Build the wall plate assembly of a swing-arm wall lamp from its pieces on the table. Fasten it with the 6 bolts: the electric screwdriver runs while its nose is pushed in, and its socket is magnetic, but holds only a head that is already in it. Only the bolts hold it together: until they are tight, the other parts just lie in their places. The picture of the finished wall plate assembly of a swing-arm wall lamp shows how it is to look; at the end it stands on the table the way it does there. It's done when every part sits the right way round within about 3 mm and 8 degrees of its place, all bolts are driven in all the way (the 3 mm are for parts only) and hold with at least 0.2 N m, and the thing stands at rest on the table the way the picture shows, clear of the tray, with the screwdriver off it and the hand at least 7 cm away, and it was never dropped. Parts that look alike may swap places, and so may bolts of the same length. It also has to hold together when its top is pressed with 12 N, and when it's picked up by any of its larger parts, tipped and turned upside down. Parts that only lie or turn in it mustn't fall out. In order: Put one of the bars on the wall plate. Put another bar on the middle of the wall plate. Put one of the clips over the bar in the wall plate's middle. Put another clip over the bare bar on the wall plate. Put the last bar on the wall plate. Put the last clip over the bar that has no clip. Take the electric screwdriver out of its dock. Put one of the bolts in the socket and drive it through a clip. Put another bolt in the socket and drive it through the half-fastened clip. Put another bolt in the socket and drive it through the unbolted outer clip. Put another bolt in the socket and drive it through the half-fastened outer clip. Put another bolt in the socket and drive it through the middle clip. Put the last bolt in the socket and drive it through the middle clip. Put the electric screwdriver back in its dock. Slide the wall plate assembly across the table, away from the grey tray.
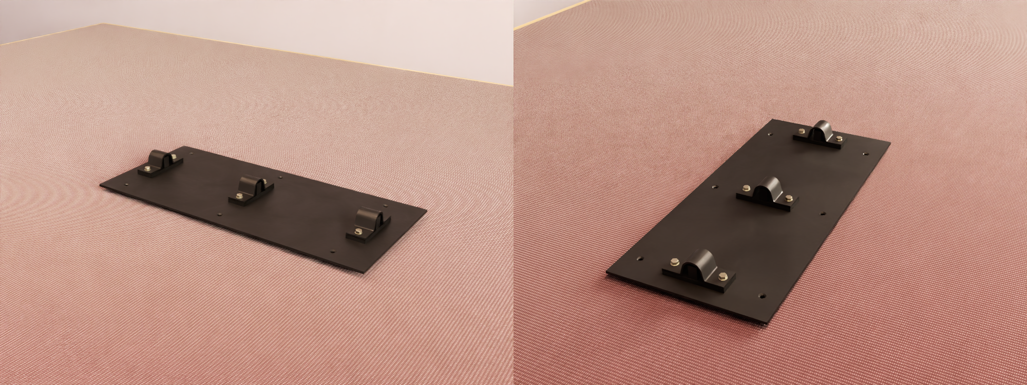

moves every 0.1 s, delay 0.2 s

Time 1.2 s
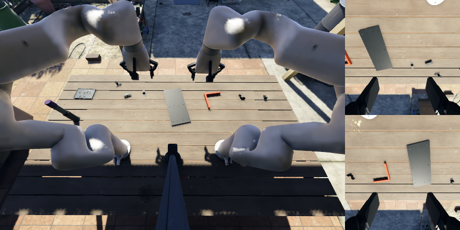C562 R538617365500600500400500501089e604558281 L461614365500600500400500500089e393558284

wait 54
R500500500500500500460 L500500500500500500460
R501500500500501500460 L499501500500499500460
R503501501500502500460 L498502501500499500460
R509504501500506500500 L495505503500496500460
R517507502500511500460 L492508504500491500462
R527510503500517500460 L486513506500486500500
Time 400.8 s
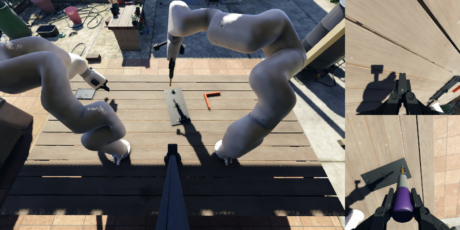C562 R498626402490599501517501599034e567559314 L378678397536593497580470553000e401563322

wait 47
L500499500500500500514
L498499500500500501509
L496499500
L488498498500500502500
L478495496500500505500
L466491494501500508500
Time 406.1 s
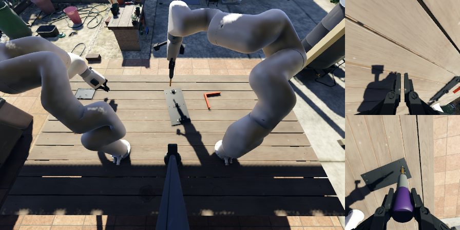C562 R498626402490599501517501599034e567559314 L377678397535594497580471553008e400563322

L457487495501500509500
L450487493501500511500
L448487492501500512500
L449488492501500511500
L447488492501500512500
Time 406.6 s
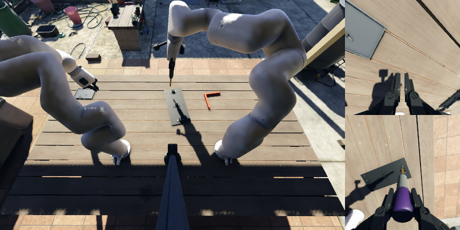C562 R499626402490599501517501599034e567559314 L355672394519598499584484553008e399562319

L455494492500500510500
L465500494500500508500
L476506495500500506500
L487509498501500504500
L496509500
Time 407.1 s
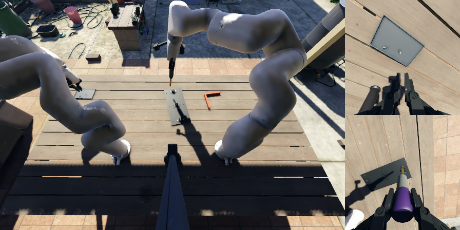C562 R498626402490599501517501599034e567559314 L330669390501600500585499553008e396563320

L498506499
hold
hold
hold
hold
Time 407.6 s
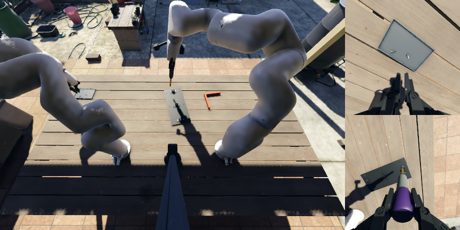C562 R498626402490599501517501599034e567559314 L328672389499600501585500553008e395564321

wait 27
L501501500
L501501501500498500500
L502503502500495500500
L502504504499492499500
L504507505499488499500
L504508506499485499500
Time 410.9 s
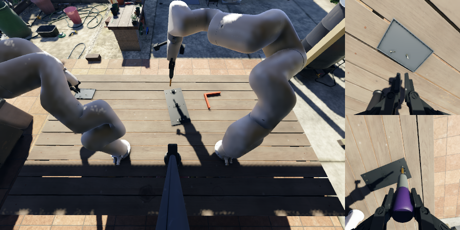C562 R498626402490599501517501599034e567559314 L329673390500600500581500559008e395564322

L504510506499485499500
L504512506499485499500
L504515505500488499500
L502517504500492500500
L502517502500496500500
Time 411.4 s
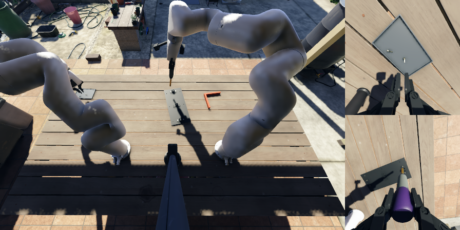C562 R498626402490599501517501599034e567559314 L331678393502600499564500577008e394567327

L502515502500498500500
L500510500
L501505500
hold
hold
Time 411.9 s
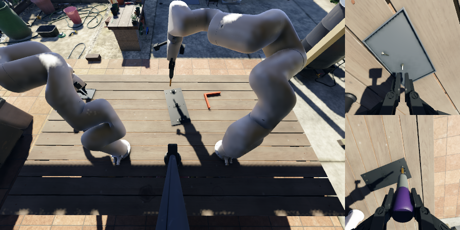C562 R498626402490599501517501599034e567559314 L332685394502600499559500581008e393570330

hold
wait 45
L499501500
L499503500
L499507500
L500509500
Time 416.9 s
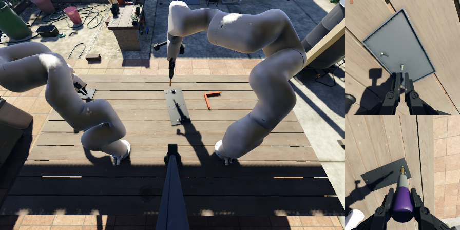C562 R498626402490599501517501599034e567559314 L331686394502600499559500581008e393570330

L500509500
L500507500
L500505500
L500503500
L500502500
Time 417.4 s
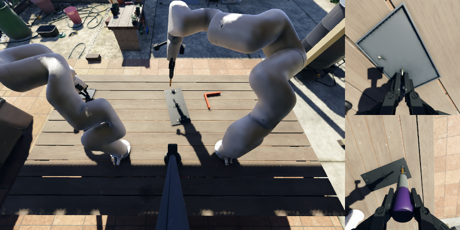C562 R498626402490599501517501599034e567559314 L331690394502600499559500581008e392572332

hold
L500501500
L500501500
L500502500
L500502500500500500495
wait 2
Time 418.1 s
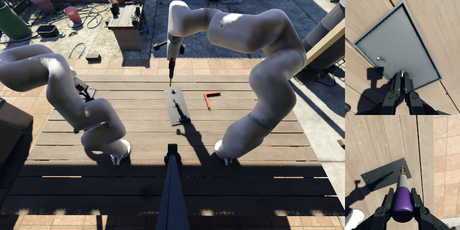C562 R498626402490599501517501599034e567559314 L331691394502600499559500581008e392572332

L501502500
L501499500
hold
L500502500
hold
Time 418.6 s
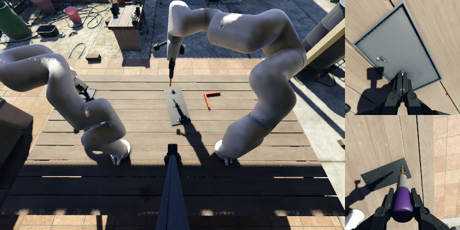C562 R498626402490599501517501599034e567559314 L332691394502600499559500581002e392572332

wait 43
L500501500
R500499500500501501500 L500500500
R500497500499504501500 L500496500
R500495501499507502500 L500489500
R499494500499511503500 L501482500500501500500
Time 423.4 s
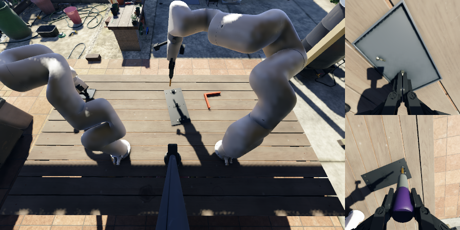C562 R498626402489599501519502598034e567559314 L332691394502600499559500581002e392572332

R498493499499515504500 L504478500500503499500
R497491498498518504500 L511479501500506497500
R497490498497520505500 L519482502500511495500
R497490499497520505500 L529489502500517493500
R498490499497520505500 L537494503502522491500
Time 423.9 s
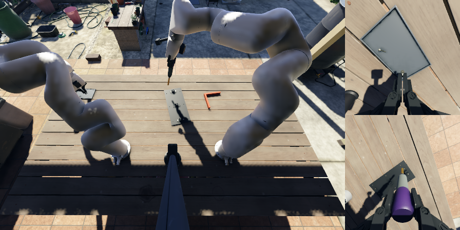C562 R497622402482598502547507588034e568558312 L336680395506600499567497574002e395567327

R498490499496520506500 L542498504503525489500
R498491499496520506500 L545499503503526488500
R498490500496519505500 L545499503504525489500
R498490498495519505500 L546499503506525488500
R498493498495518505500 L546500503507526488500
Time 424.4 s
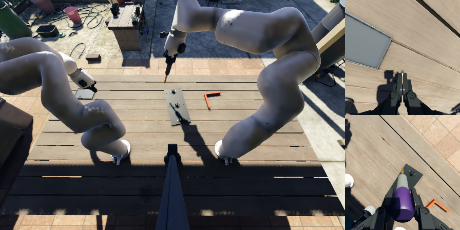C562 R496617401473596503577520560034e570557309 L362678397525597497592477532002e397564323

R497496499496516505500 L543500503508525488500
R497501499496512504500 L544499503509524488500
R496507500497508503500 L544499503509524488500
R496509500 L545498504511524488500
R496509500500501500500 L543499505511523488500
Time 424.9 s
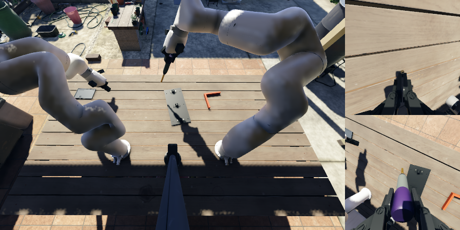C562 R494618401467594504587529539034e571557307 L387678399545589495588455481002e399563322

R497506500 L543499504512522488500
R499504500 L543499503513522488500
R500500500500500501500 L543499503515521487500
L545499503516521487500
L545499502516520488500
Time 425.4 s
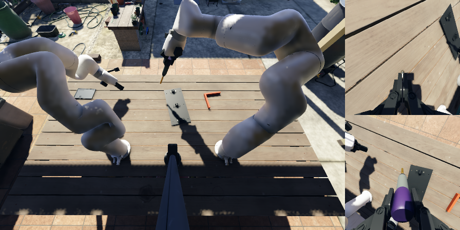C562 R493621401467594504588529538034e571557308 L408677401560580494562449441002e399564323

L545500502517519488500
L546501503518519487500
L546499504519518487500
L545497504519517488500
L544498504520516488500
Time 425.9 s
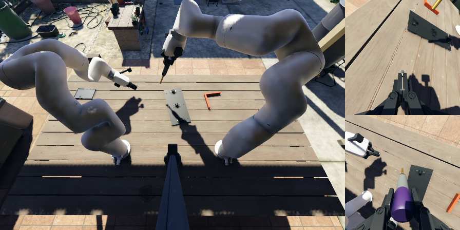C562 R493621401467594504588530538034e571557308 L436677402576564493519467408002e398566327

L544499503519515488500
L540497503517512489500
L537495503515509491500
L533495500510505495500e499503504
L530494499505503497500
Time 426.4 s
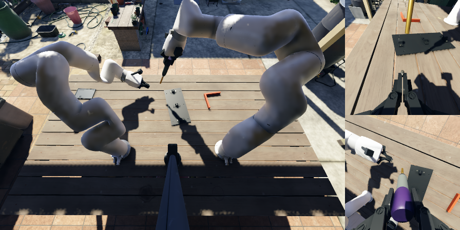C562 R493621401466594504588530538034e571557308 L457675404585552492494495400002e397570332

L528493498
L525493498
L519495498
L512496498
L507497500
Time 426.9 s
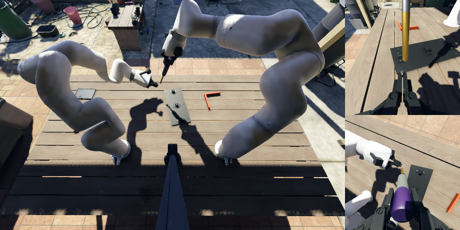C562 R493621401467594504588530538034e571557308 L471672403586550492491500400002e399569333

L503499500501500500500
hold
hold
hold
hold
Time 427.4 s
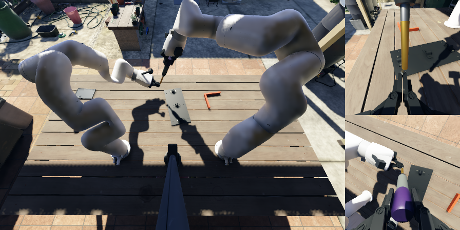C562 R493621401466594504588530538034e571557308 L473672403586550492491500400002e400569332

hold
hold
hold
hold
hold
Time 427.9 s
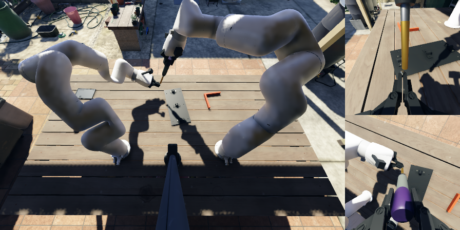C562 R493621401466594504588530538034e571557308 L473672403586550492491500400002e400569332

hold
hold
hold
hold
hold
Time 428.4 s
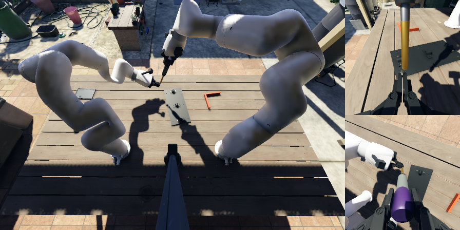C562 R493621401466594504588530538034e571557308 L473672403586550492491500400002e400569332

hold
hold
hold
hold
hold
